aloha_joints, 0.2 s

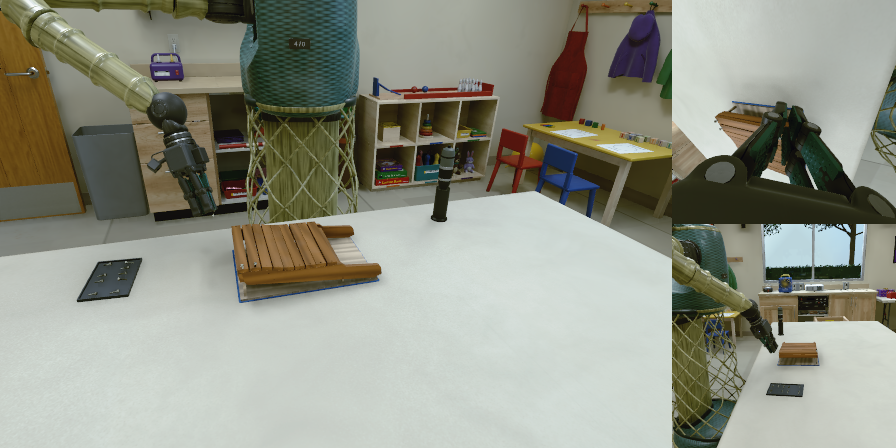R joints 97 64 45 130 43 37 6, 567 -233 120, 36 32 -88, -93 21 -30, 6. Torso joints 785. Base. Camera 1463 4 517, -89 8 -45, 8 100 2
[1.701, 1.123, 0.792, 2.269, 0.748, 0.640, 0.111, 0.05, 0.785, 0.000, 0.000, 0.000]

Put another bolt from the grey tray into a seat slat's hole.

[1.586, 1.115, 0.914, 2.313, 0.642, 0.770, 0.484, 0.00, 0.785, 0.000, 0.000, 0.000]
